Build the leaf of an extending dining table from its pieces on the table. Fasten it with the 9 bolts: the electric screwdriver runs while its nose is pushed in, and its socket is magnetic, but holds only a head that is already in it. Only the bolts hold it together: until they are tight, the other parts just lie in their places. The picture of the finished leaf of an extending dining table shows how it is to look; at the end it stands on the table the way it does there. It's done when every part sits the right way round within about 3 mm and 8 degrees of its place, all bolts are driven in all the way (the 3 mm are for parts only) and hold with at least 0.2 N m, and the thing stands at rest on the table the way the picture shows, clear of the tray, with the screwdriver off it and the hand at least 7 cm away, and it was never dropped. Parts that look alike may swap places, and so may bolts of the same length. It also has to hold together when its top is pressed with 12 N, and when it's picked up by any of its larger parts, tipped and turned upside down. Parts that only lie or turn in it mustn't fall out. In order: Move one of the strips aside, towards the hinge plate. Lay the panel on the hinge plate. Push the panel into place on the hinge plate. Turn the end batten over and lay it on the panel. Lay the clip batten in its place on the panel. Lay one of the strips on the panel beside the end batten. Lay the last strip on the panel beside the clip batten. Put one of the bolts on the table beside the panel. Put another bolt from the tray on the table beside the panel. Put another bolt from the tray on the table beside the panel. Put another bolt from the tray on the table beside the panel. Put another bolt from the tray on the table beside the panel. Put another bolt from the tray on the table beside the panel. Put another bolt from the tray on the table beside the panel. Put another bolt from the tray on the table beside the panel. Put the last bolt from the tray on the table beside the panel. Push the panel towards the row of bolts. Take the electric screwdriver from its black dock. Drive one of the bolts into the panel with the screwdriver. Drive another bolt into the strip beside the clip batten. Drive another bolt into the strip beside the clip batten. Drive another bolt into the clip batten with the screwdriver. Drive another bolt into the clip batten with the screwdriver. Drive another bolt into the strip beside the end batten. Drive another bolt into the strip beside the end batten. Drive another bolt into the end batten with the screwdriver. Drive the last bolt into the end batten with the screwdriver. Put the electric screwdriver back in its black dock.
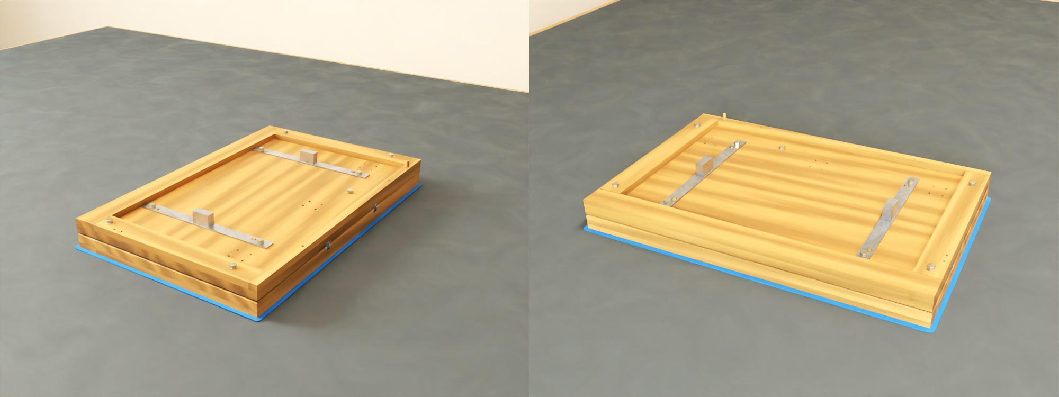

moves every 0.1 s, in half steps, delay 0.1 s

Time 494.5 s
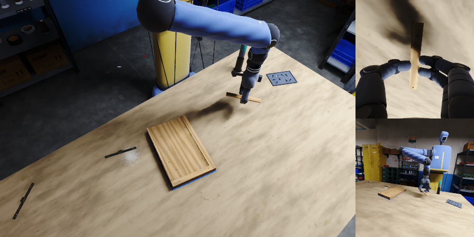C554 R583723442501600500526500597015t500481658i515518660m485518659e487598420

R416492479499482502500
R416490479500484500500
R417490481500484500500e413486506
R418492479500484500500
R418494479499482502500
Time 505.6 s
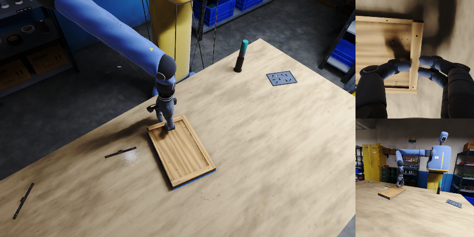C554 R489733410496600499458500591015t500481658i515518660m485518659e405591441

R500500504502500494500
R497500501502500494500
R497500501502500496500
hold
R501496503499500497500t500502500
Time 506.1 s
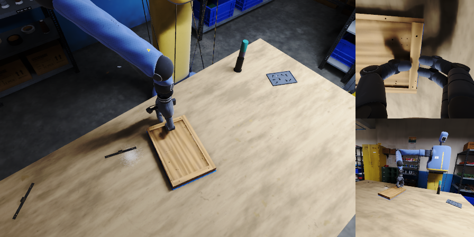C554 R489734411499600500458499591013t500481658i515518659m485517659e403592442

hold
hold
Rt500503499
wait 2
Ri500498500
hold
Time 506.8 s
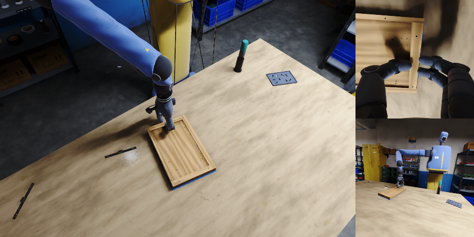C554 R489734411501600500458500591013t500482659i515518659m485517659e402592443

hold
Rm500497499
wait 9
Rt500503498
hold
hold
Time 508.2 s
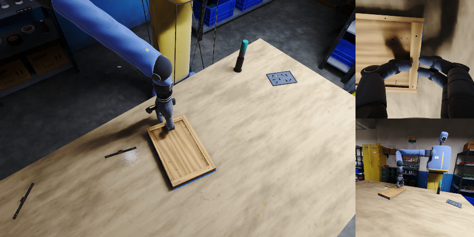C554 R489734411501600500458500591013t500482659i515517660m485517659e402592443

hold
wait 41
Ri500499500
hold
hold
hold
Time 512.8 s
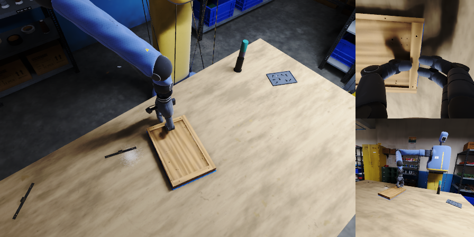C554 R489734411501600500458500591013t500482658i515518660m485517660e402592443

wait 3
R498498504
hold
R500498504
R501498503
R501500503500498500500
hold
R500498500
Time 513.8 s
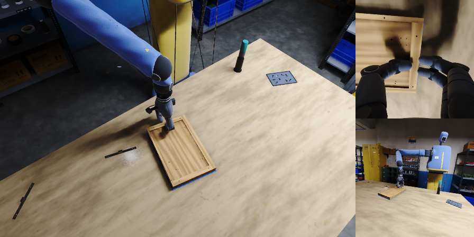C554 R489735411501600500457500590013t500482658i515518660m485517660e402592443

Ri500498499
hold
R501498503
R500498504
hold
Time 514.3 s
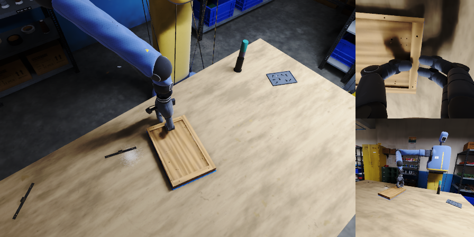C554 R489735411501600500457500590013t500482658i515518660m485517660e402592443

hold
hold
hold
R499498502
hold
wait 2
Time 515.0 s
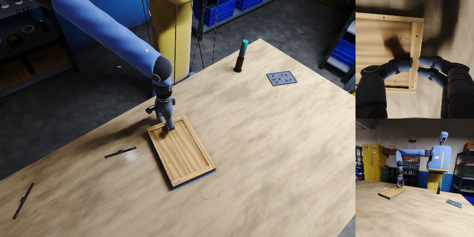C554 R489735411501600500457500590013t500482658i515518660m485517660e402592443

hold
Re478566523
hold
hold
hold
hold
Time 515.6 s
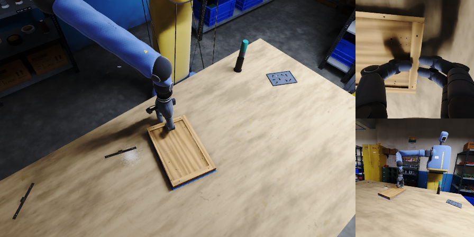C554 R489735411500600500457500590012t500482658i515517660m485517659e399599445

hold
R502496501i500498499m500498500
hold
hold
Rt500502499m500498499
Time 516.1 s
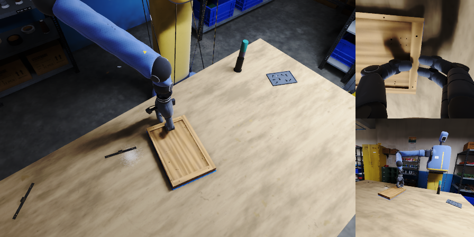C554 R489735411501600500457500590012t500483658i515517660m485517660e399600446

hold
hold
hold
hold
hold
hold
hold
hold
hold
hold
Rm500497499
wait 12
Rt500502500
hold
hold
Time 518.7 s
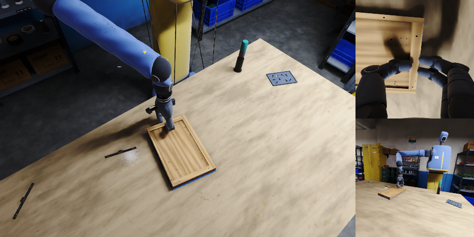C554 R489735411501600500457500590012t500483658i515517660m485517660e399600446

Rt500502499m500497498
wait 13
Rm500497499
hold
hold
hold
hold
hold
hold
hold
Rt500502498
hold
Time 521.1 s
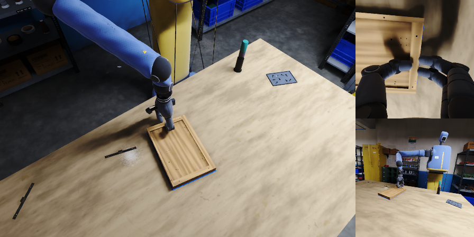C554 R489735411501600500457500590012t500483659i515517660m485517660e399600446

hold
hold
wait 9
Ri500498500
hold
hold
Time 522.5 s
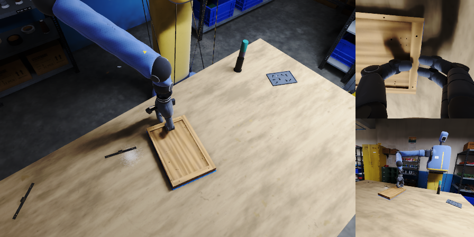C554 R489735411501600500457500590012t500483658i515517660m485517660e399600446

Ri500498499
Rt500502499m500497498
hold
hold
hold
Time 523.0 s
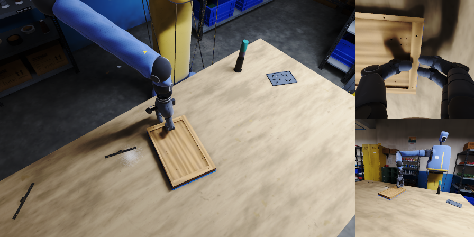C554 R489735411500600500457500590012t500483658i515517660m485517660e399600446

hold
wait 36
Rt500501500i500499500m500498499
Rt500501500i500499500m500499500
Rt500499500i500501500m500501500
Rt500497500i500503500m500503500
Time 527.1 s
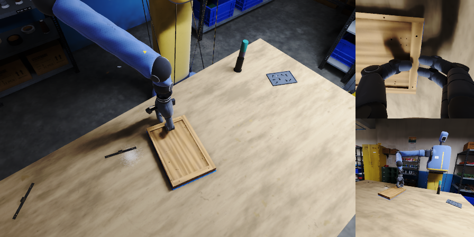C554 R489735411501600500457500590012t500483658i515517660m485517660e399600446

Rt500495500i500505500m500505500
Rt500492501i500507500m500507500
Rt500491501
Rt500492501
Rt500496500
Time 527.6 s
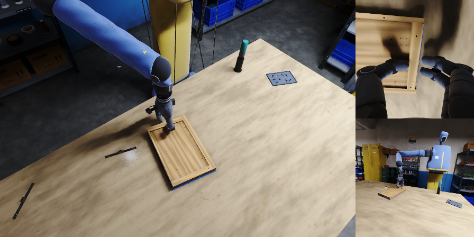C554 R489735411501600500457500590029t500473659i515524660m485524660e399600446

Rt500500499
Rt500502500
Rt500502500
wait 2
R500494504
R500488504
R498478504
R499468502
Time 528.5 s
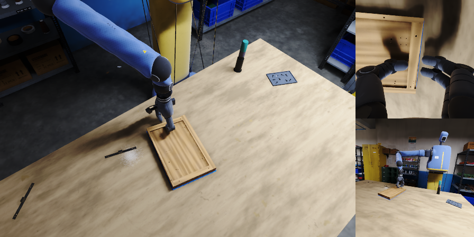C554 R489734411501600500457500590029t500474659i515525660m485524660e398599446

R499464502
R501470503
R501480503
hold
hold
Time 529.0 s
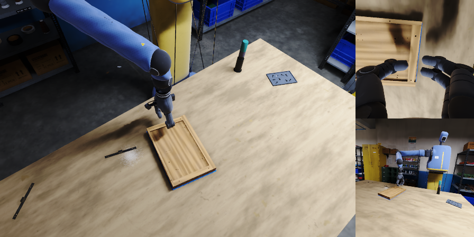C554 R489728411501600500457500590029t500474659i515525660m485524660e397597447

hold
R499496502
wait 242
R501498503
R502504501500502500500
R502510501500504500500m500501500
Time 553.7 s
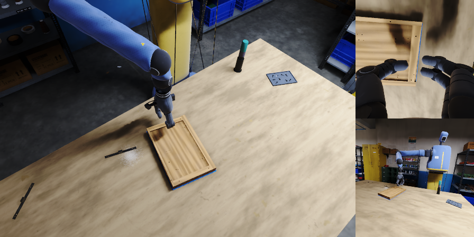C554 R489727411501600500457500590029t500474659i515525660m485524660e397597447

R502518501500504500500
R502520501500504500500
R502518501499504502500
R502510501
hold
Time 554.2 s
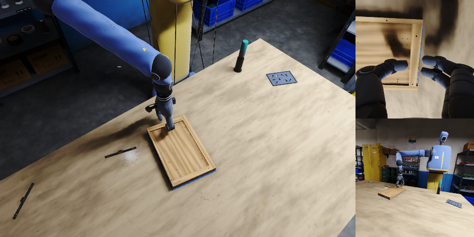C554 R489732410500600500460500592029t500474659i515525660m485525660e399599446

hold
hold
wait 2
R501500503
R501504503
R499506502
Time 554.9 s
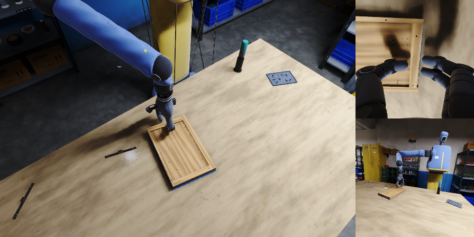C554 R489733410500600500460500592029t500474659i515525660m485525660e399600445

R499508502
R499506502
R500504504
R500502504
R501502503
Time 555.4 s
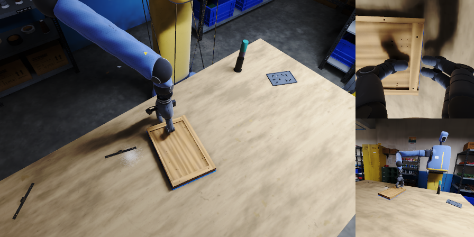C554 R489736410500600500461500592029t500474659i515525660m485525660e400601445

R501502503
R501496503t500499500
hold
Rt500499501
hold
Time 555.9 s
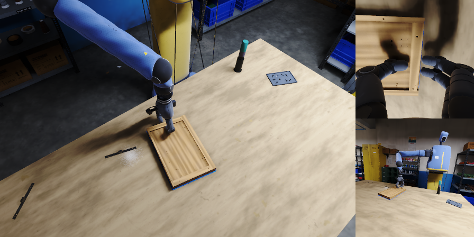C554 R489736410500600500460500592029t500473659i515525660m485525660e400601445

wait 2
Rt500501500i500499500
R501494503t500503499i500498499m500498499
Ri500497499
Rt500503499m500498499
Rm500498500
Ri500498500
R501496503t500501500m500498500
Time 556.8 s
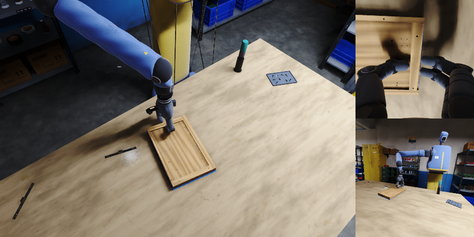C554 R489736410500600500460500592023t500477658i515522659m485523659e400601445

Rt500501500
Rt500502500i500499500m500498500
Ri500498500
hold
Rt500502500m500499500
Ri500498500m500498500
hold
Rt500502499
Ri500498499m500498500
hold
Rt500501500i500497499
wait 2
Rt500502500
hold
R501496503
Rm500498499
R499496502
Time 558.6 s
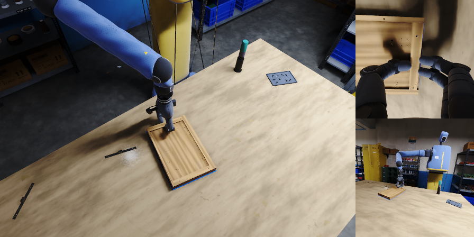C554 R490735410500600500461500592015t500481658i515518659m485519660e400601445

Rt500502499
hold
Rm500498500
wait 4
Ri500498500
hold
hold
hold
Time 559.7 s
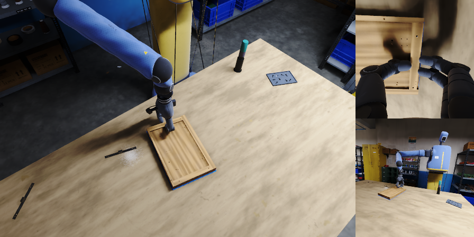C554 R489735410500600500461500592015t500481658i515518660m485518660e400601445

hold
hold
hold
hold
hold
hold
hold
hold
hold
hold
hold
hold
hold
hold
hold
hold
hold
hold
hold
hold
hold
hold
Rt500503498
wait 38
R499498502
R495498502500496500500
R492498503500494500500
Ri500498500
hold
R498500504
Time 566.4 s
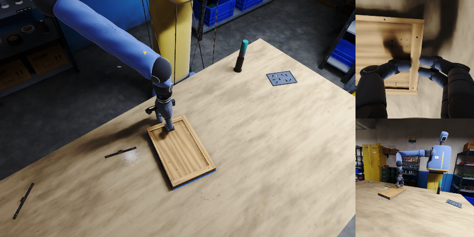C554 R489735410500600500458500591015t500481658i515519660m485518660e399600446

hold
R497498503
hold
hold
R499498502m500497499
R500498500
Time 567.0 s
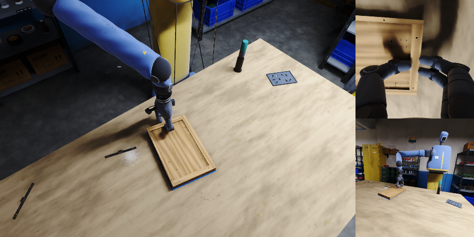C554 R488735410500600500458500591015t500481658i515518661m485519660e399600446

hold
hold
R499498502
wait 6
Re484550519
hold
R499498502
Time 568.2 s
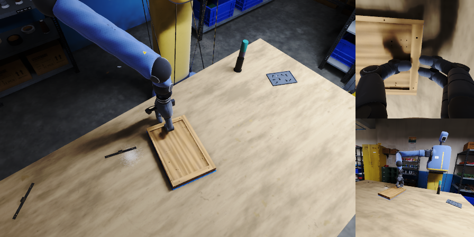C554 R488735410500600500458500591015t500481658i515518661m485519660e399602446

hold
Ri500498499
hold
hold
hold
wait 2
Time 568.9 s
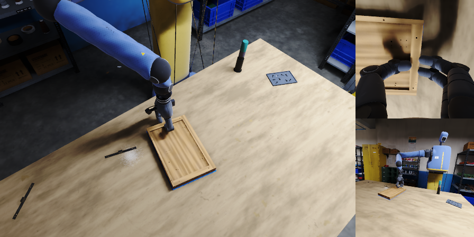C554 R488735410500600500458500591014t500481658i515518661m485518660e397607448

hold
hold
Rt500503499
hold
hold
hold
hold
hold
Ri500497499
hold
hold
hold
hold
hold
hold
hold
hold
hold
hold
hold
hold
hold
hold
hold
hold
hold
hold
hold
hold
hold
hold
hold
hold
hold
hold
hold
hold
hold
hold
hold
hold
hold
hold
hold
hold
hold
hold
hold
hold
hold
hold
hold
Rt500502499
hold
hold
hold
hold
hold
hold
Ri500497498
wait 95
R501496503t500501500i500499500m500499500
Rt500499500i500501500m500501500
Rt500498500i500502500m500502500
Rt500496500i500504500m500504500
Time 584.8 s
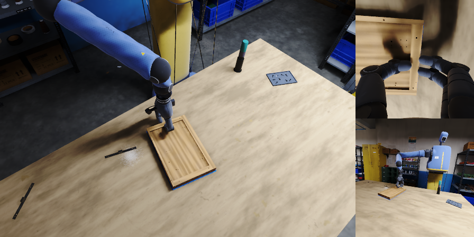C554 R488735410500600500458500591014t500481658i515518660m485518660e397606448

Rt500493500i500507500m500507500
Rt500493500
hold
hold
hold
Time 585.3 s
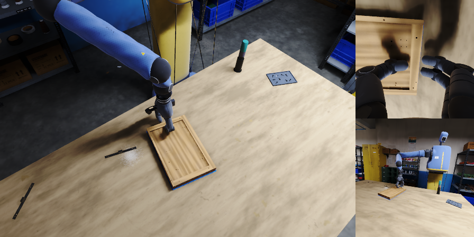C554 R488735410500600500458500591030t500473658i515525660m485525660e397606448

hold
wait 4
R498492504
R498484504
R501474503
R502464501
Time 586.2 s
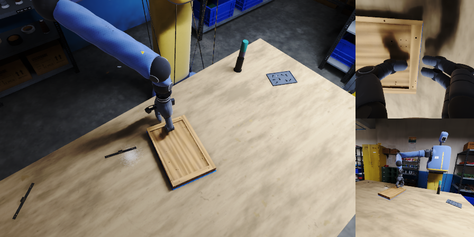C554 R488733411500600500458500591031t500472658i515526661m485526660e397606448

R502464501
R501474503
R500486504
R501492503
hold
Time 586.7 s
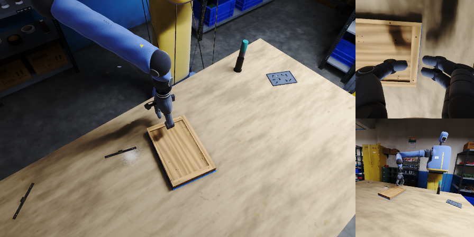C554 R488727410500600500458500591031t500472658i515526661m485526660e396604449

hold
hold
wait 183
R499492502
R499484502t500502500i500499499m500499500
R491474494500496500500
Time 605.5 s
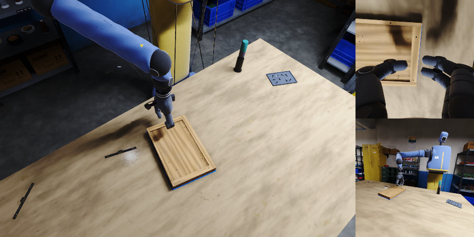C554 R488727410500600500458500591031t500472658i515526660m485526660e396604449

R476468484500492500500t500503500i500498500
R455468467500488500500t500501500i500499500
R438474455500484500500t500505498i500496499m500496499
R426480448500480500500t500509496i500492497m500492497
R420486446498478499500t500515492i500488494m500487494
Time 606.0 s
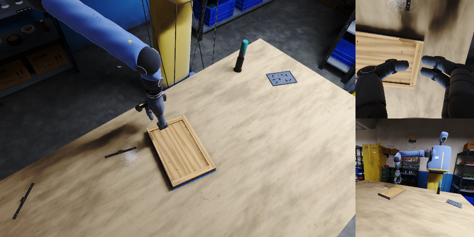C554 R476720401500600501447499585021t500478657i515521659m485522659e389598453

R420492446498478499500t500515493i500487494m500487494
R419494445500478500500t500510496m500490497
R420500446500478500500t500491507i500506505m500506505
R421506444498478499500
R422514447497480501500e497494503
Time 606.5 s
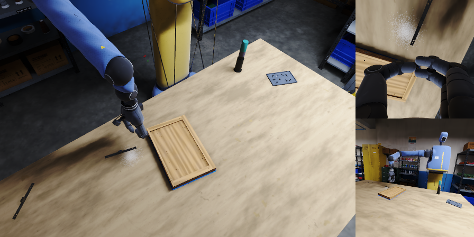C554 R457720387501600501433500574003t500487654i515513656m485513657e385595457

R423520449497480501500
R434528456497482501500
R444540462497486501500
R465538475497492501500
R484530491500496500500
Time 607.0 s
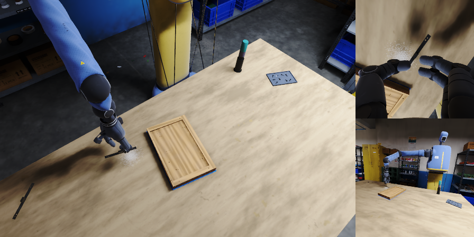C554 R439728375501600501422500562017t500479659i515519660m485519660e384595457

R496516500
R500504504497500501500
hold
hold
hold
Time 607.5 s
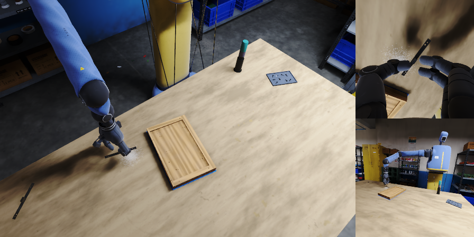C554 R438732374500600500421500561017t500479659i515519660m485519660e385597456

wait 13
R499498502
R502500501
R502506501
R501514503
R498520504
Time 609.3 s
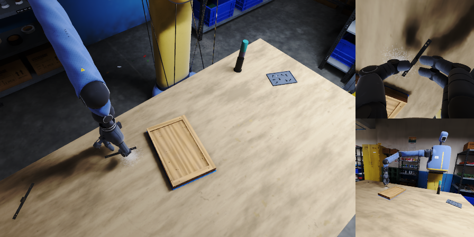C554 R438734374500600500421500562017t500479659i515519660m485519660e386598456

R499522502
R500520500
R499514502
R499506502
hold
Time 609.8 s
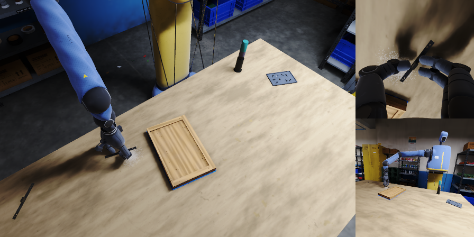C554 R438739374500600500421500561017t500479659i515519660m485519660e387600455

hold
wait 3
R501498503
R501502503
R501506503
R499506502
